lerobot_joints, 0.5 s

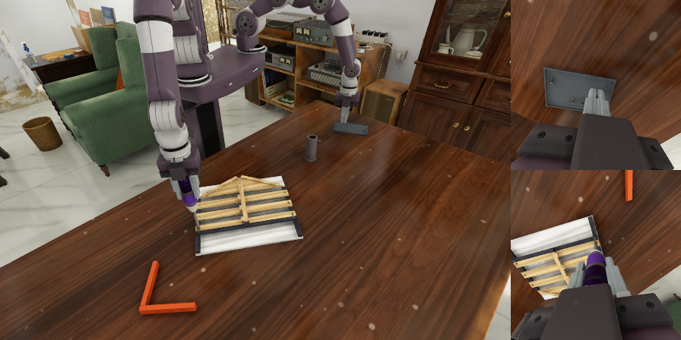R joints 54 32 29 91 0 26 0, 299 -513 934, 2 -2 -100, -81 -59 0, 35. L joints 11 52 33 72 3 23 -93, 481 264 818, 1 -2 -100, -98 -20 -1, 2. Torso joints 776. Base. Camera 753 -846 1423, -44 64 -63, 84 53 -5
{"right_j1.pos": 54.0, "right_j2.pos": 32.1, "right_j3.pos": 28.7, "right_j4.pos": 91.5, "right_j5.pos": 0.1, "right_j6.pos": 26.2, "right_j7.pos": -0.3, "right_grip.pos": 37, "left_j1.pos": 10.8, "left_j2.pos": 51.8, "left_j3.pos": 33.1, "left_j4.pos": 71.7, "left_j5.pos": 3.4, "left_j6.pos": 23.4, "left_j7.pos": -92.7, "left_grip.pos": 2, "t1.pos": 776.0, "forward.pos": 0.0, "left.pos": 0.0, "turn_left.pos": 0.0}

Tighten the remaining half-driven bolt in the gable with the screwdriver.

{"right_j1.pos": 54.0, "right_j2.pos": 31.8, "right_j3.pos": 28.5, "right_j4.pos": 91.6, "right_j5.pos": 0.0, "right_j6.pos": 26.6, "right_j7.pos": -0.2, "right_grip.pos": 0, "left_j1.pos": 10.8, "left_j2.pos": 51.7, "left_j3.pos": 33.1, "left_j4.pos": 71.8, "left_j5.pos": 3.4, "left_j6.pos": 23.4, "left_j7.pos": -92.7, "left_grip.pos": 0, "t1.pos": 775.8, "forward.pos": 0.0, "left.pos": 0.0, "turn_left.pos": 0.0}
